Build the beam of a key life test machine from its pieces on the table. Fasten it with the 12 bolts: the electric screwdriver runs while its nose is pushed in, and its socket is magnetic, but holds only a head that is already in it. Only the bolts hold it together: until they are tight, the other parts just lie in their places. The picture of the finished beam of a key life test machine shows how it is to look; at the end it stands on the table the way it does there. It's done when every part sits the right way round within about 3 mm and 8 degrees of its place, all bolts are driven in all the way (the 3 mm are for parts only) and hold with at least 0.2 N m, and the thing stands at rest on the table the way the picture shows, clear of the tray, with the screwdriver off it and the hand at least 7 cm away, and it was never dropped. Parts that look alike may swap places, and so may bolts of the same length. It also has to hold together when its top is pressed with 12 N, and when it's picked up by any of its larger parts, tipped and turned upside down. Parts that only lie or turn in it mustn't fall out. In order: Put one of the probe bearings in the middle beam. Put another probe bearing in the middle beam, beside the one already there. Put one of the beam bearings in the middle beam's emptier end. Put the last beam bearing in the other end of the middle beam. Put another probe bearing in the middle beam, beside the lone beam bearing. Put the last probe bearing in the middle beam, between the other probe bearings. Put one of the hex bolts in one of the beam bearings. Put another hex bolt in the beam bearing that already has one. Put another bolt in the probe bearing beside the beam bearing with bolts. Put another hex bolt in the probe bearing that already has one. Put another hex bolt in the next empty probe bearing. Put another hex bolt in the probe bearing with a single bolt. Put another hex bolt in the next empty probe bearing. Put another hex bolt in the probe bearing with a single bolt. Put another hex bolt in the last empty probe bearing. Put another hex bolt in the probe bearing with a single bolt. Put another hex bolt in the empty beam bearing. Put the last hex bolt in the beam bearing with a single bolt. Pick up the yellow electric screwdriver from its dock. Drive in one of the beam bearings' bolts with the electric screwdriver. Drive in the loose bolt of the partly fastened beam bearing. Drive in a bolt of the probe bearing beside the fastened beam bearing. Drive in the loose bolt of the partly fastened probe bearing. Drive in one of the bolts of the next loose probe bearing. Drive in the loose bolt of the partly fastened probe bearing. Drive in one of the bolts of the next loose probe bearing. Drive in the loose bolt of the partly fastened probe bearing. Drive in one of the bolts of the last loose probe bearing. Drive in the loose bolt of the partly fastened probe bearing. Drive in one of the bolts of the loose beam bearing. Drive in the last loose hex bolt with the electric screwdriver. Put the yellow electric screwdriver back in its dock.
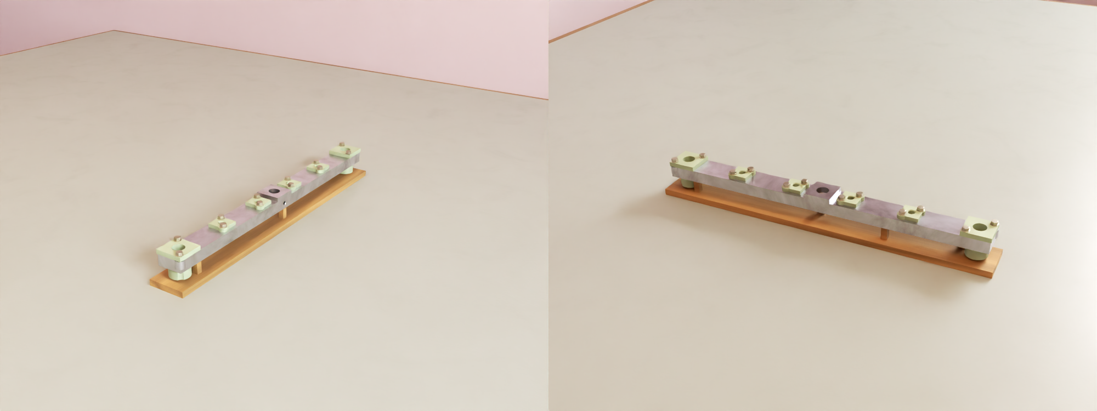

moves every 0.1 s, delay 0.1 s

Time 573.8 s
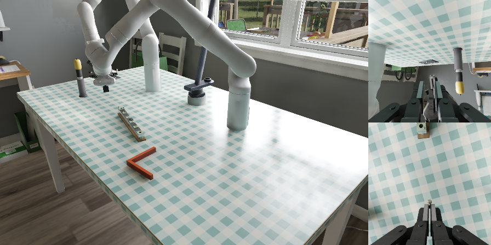C526 R394604603521596484409514460002e418474656 L403599577477548585405508470015e478508519

R508495474499504497500 L495502512507496496500
R505497483499503498500 L497504508
R503498490 L499502505
R501499496 L500501503501500500500
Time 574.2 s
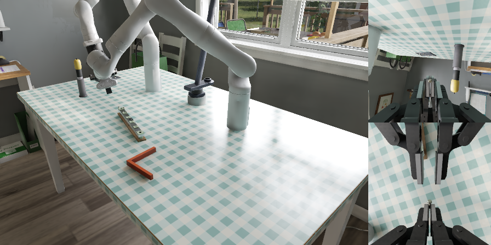C526 R397602593523596482408516465002e416475654 L401601581476542587407516466015e476511519

hold
hold
hold
hold
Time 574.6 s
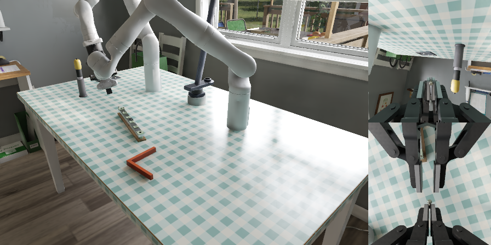C526 R397602593523596482408516465002e416475654 L401601582476542588407516466015e476511518

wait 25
L499501502
L498502504
L497504506501499500500
L497506507
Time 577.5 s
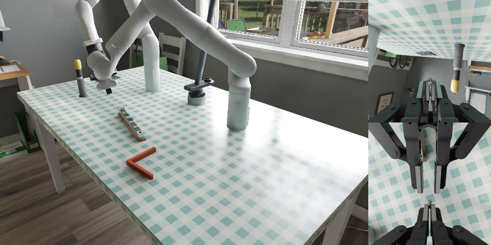C526 R397602593523596482408516465002e416475654 L401601583475542588407516466015e476512519

L497505507
L498503507
L498501504
L499502502
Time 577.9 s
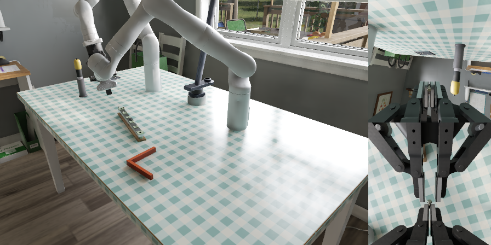C526 R397602593523596482408516465002e416475654 L399603586475541588407516466015e475513520

hold
hold
hold
L500500500501500500485
hold
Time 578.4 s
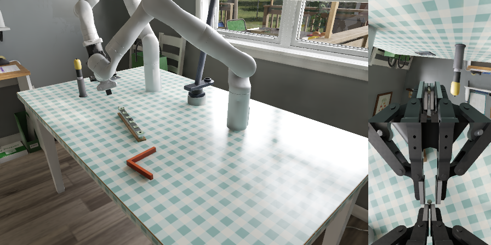C526 R397602593523596482408516465002e416475654 L399603586475541588407516466015e474514520

hold
hold
hold
hold
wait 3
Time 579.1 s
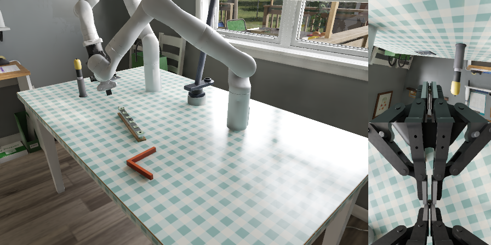C526 R397602593523596482408516465002e416475654 L399603586475540588407517466005e474514520

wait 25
R500500500500500500514
R500500500500500500503
R500500501 L500500499499500500500
R499499503 L502499497
R496499508 L504497494498501501500
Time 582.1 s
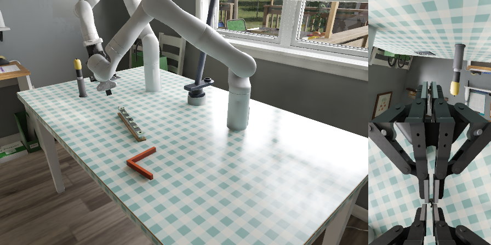C526 R397602593523596482408516465008e417475654 L399603586475541588407516466005e474514520

R493498515 L506496487494501503500
R491498523501500501500 L508495482490502506500
R490498530501500502500 L512495479485504509500
R490499537502500502500 L516497478482506510500
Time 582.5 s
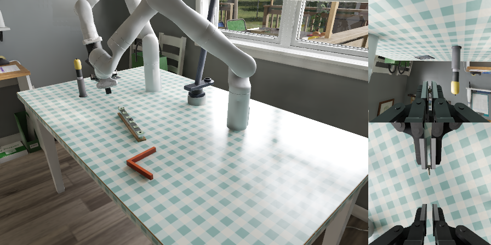C526 R393601602522596483407515465008e420473657 L403601578474550582406504467005e480506520

R489500543502500502500 L517498477479508511500
R488500545502500502500 L519501475477509511500
R487500546502500502500 L520504477476510511500
R488501546503500502500 L521506479476510510500
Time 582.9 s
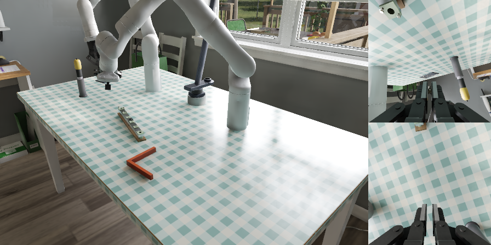C526 R388601621519597485407513465008e425472662 L411602568473569567404479482005e491494526

R488501547503500502500 L521507479476511509500
R488502546502500503500 L522508478476512508500
R488503547502500503500 L522510479476513506500
R489505546503500502500 L522511480477514505500e519488525
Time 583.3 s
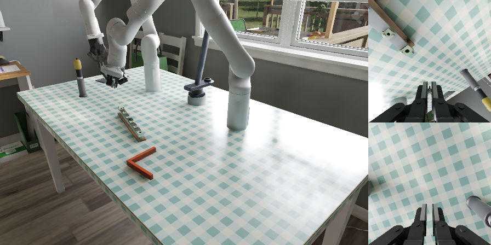C526 R384601638516598487407510466008e428471665 L419605560473583548406467505005e499488532

R488505546503500502500 L521512481477514504500
R488506547503500502500 L521514482476514503500
R489506547502500503500 L521516483476515502500
R490506547502500503500 L521518484477516500500
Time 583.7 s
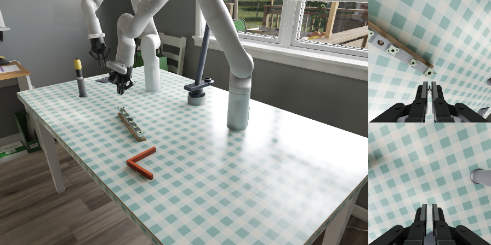C526 R379604660512599490406508466008e427472670 L429611551475595521413469539005e507483543

R490508546503500503500 L519520485477516499500
R491510546503500502500 L516523487477515498500
R492511546503500502500 L514525489479514497500
R492512546502500503500 L511524492482512497500
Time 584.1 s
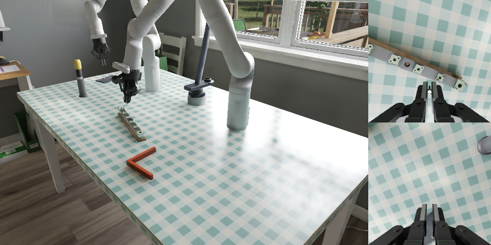C526 R375608680509599494406506466008e424474676 L436620545479598496425487565005e507485556

R491512544502500503500 L508522495485510497500
R490514544503500502500 L504517497490507498500
R490516543503500502500 L503512499494504498500
R491519541502500503500 L501507500
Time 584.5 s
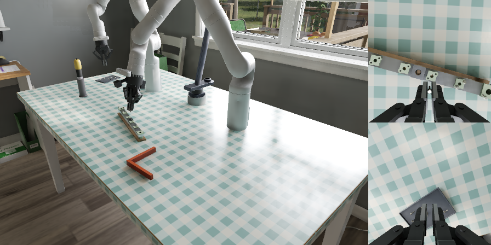C526 R371614699505600496406504466008e418478684 L438627543481597483432500573005e504490566

R492522538502500503500 L500504500
R493526534503500503500
R494530528
R496530521502500502500
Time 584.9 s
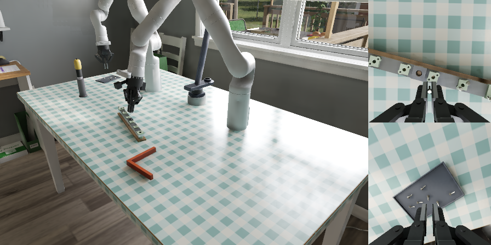C526 R368625713502600499406502466008e411484695 L438628543481597482432501574005e504491567

R497526514502500502500
R498520508
R499513504
R500507501
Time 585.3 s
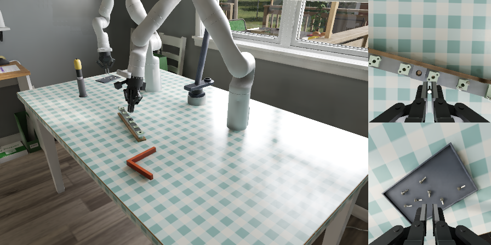C526 R367634718501600500406501466008e406489700 L438628543481597482432500574005e504491567

R500503500
hold
hold
hold
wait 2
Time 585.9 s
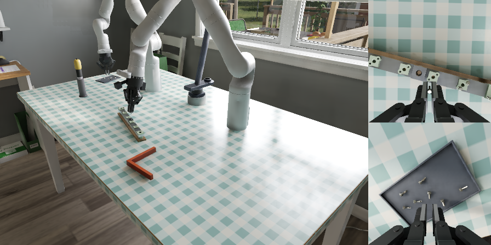C526 R367635718500600501406500466008e405489700 L438628543482597482432500574005e504491566

hold
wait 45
R501502499505499502500 L499501499
R501505499510499504500 L498502497499500501500
R500507497513498505500 L497505496
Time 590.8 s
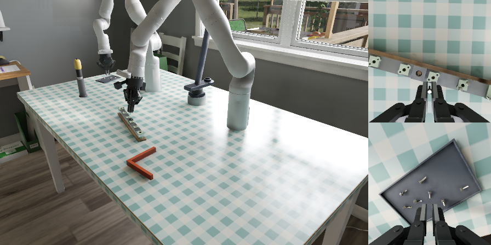C526 R367636717498600507406500465008e404488696 L438629543481597482432500574005e503491567

R500508497514498505500 L496506495
R500507496511498504500 L496505496499500500500
R500506498 L498504498
R500505500 L500504500
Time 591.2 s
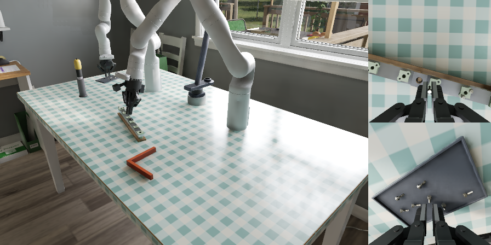C526 R367639717492597521407500463008e396488683 L437631541481596481432501574005e501493567

R500506499 L500503500
R500505500 L501501501501500499500
R501504500 L502501501502500498500
L500500501504500496500
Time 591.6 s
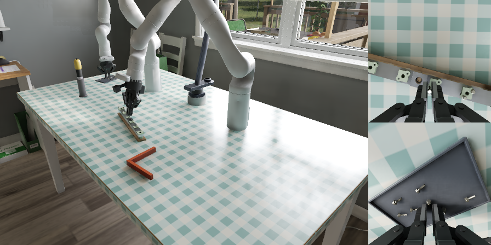C526 R367640716492597521407500463008e394489683 L437632541482597482432501574005e500493566

L499500500506500494500
R500502500 L498501498508500492500
L497502497509500490500
L497502498509500491500
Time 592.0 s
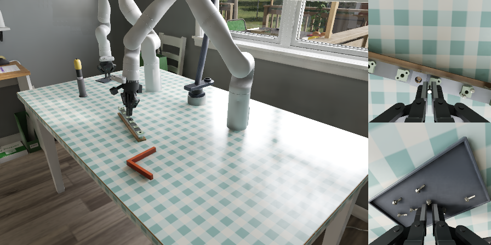C526 R367640716492597521407500463008e394489683 L436632541493599492433501574005e495494556

L498501498507499493500
L499501498504500496500
hold
hold
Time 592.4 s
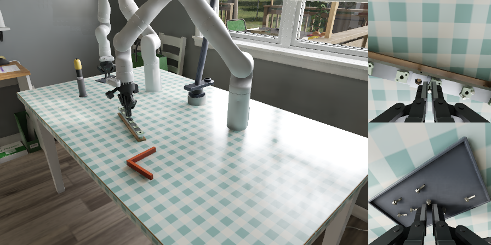C526 R367640716492597521407500463008e394489683 L436632541500600498433501574005e491496551

hold
hold
R500502500500500500495
hold
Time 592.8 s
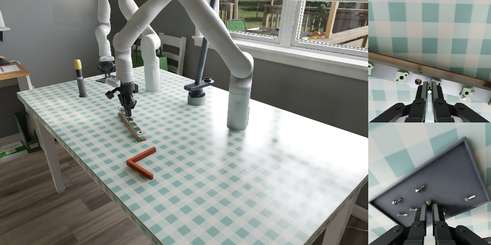C526 R367640716492597521407500463007e394489683 L436632541500600498433501574005e491496551

L500501500
L500502500
L501503500
L501503500
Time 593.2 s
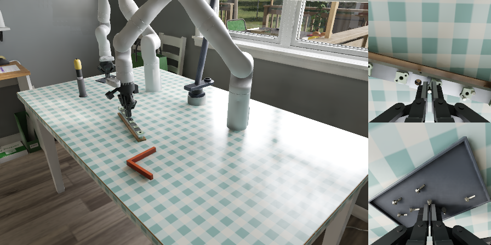C526 R367640717492597521407500463002e394489683 L436633541500600498433501574005e491496551

L500502500
hold
L500501500
hold
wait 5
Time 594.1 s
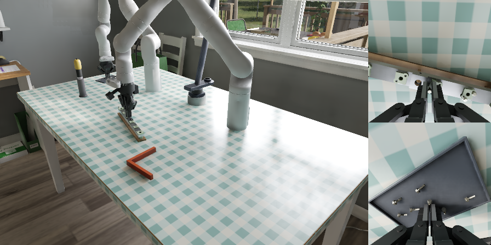C526 R367640717492597521407500463002e394489683 L436633541500600498433501574005e490496551

hold
hold
hold
hold
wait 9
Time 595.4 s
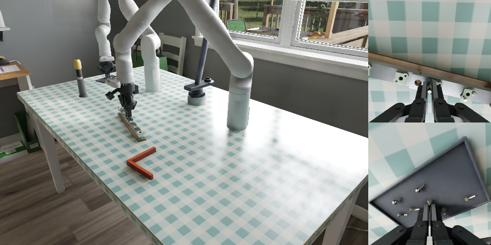C526 R367640717492597521407500463002e394489683 L436633541500600498433501574005e490496551

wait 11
L500501500500500500514
L500501500500500500509
hold
hold
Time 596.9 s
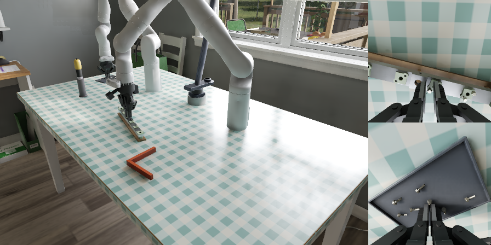C526 R367640717492597521407500463002e394489683 L436633541500600498433501574015e490496551

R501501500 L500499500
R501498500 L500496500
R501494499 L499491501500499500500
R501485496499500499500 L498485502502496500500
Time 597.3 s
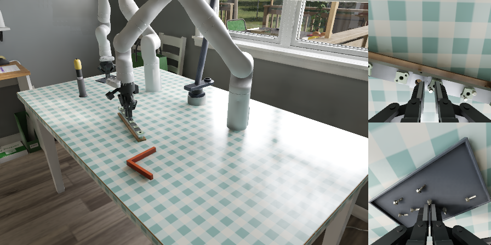C526 R367640716492597521407500463002e395488683 L436632541500600498432501574015e491496551

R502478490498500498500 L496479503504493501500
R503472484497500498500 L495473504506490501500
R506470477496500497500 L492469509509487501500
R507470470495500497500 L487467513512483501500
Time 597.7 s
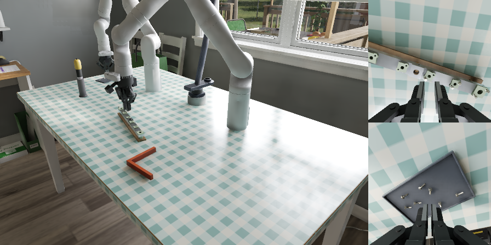C526 R369629710495598518407502463004e407481680 L434621543497600507423494563015e496491547

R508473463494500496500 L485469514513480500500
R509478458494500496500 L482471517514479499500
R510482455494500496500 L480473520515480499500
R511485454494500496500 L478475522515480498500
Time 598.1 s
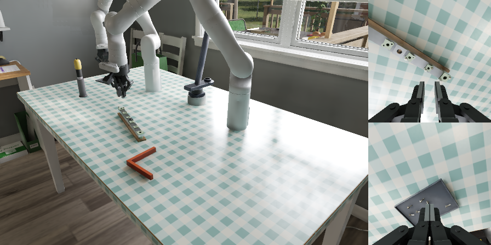C526 R373619693500599510407503463000e417475673 L426608550493597525408484535015e498489542

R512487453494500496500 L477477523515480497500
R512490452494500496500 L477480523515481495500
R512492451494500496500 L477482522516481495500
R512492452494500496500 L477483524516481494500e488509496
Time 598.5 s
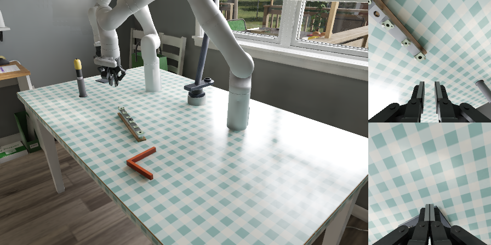C526 R378614673505600502407505463000e423473668 L416599560489590542401486504015e495491540

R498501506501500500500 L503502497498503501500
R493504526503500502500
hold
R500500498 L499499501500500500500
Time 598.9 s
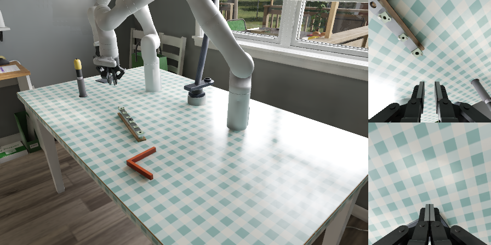C526 R377614674504600503407505463000e423473668 L417599559489590541401485506015e495491540

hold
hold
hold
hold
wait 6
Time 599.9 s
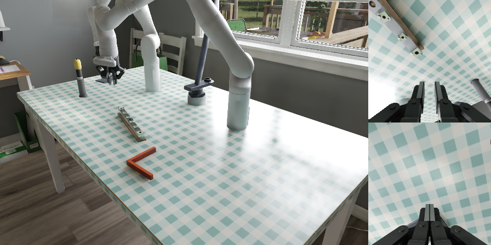C526 R377614675504600503407505463000e423473668 L417600559489591541401485506015e495491540

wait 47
R500500501500500500509
R499501503
R498502505
R496504509
R495505514499500501500
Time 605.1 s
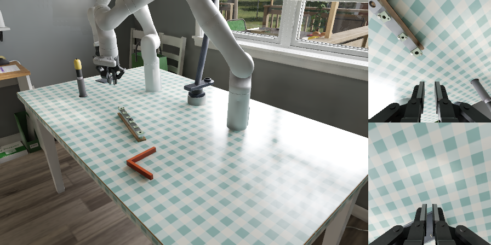C526 R376615677504600503407505463008e421474669 L417600559489591541401485506015e495491540

R493507520
R491509524
R489511527500500501500
R489510529
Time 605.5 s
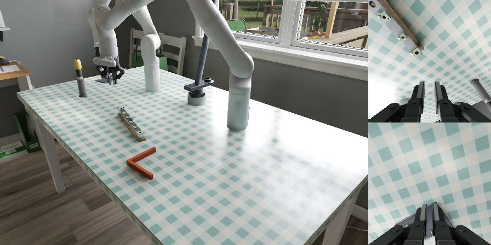C526 R373619686503600502407504463008e416476675 L417600559489591541401485506015e495491540

R489510530499501501500
R489511531499501501500
R489511530499500502500
R490510528
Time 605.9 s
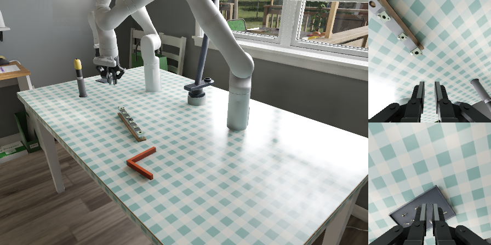C526 R368623699501600501407502463008e411480684 L417600559489591541401485506015e495491540

R492508524
R493507519
R495505514500500501500
R496503509
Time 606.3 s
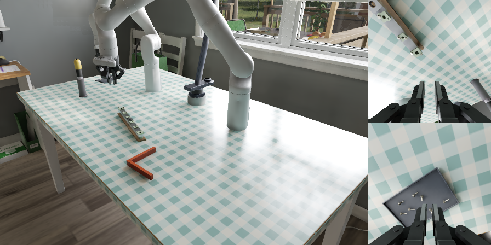C526 R365626708501600500407501463008e408483690 L417600559489591541401485506015e495491540

R498501504
hold
R500500500
hold
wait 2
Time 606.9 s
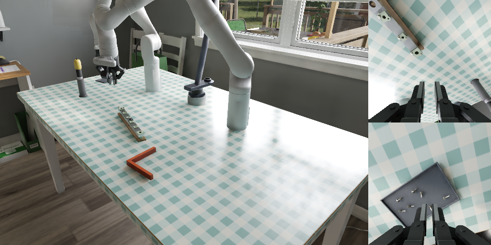C526 R365626709500600500407500463008e408484691 L417600559489591541401485506015e495491540

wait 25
R501501501
R502502502
R503504505
R504506506500499500500
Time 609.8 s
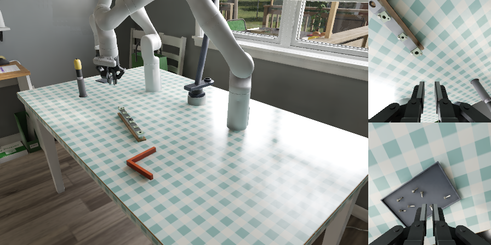C526 R365627710500600500407500463008e408484691 L417600559489591541401485506015e495491540

R505510508500498500500
R505512508
R503512507500499500500
R502510505500499500500
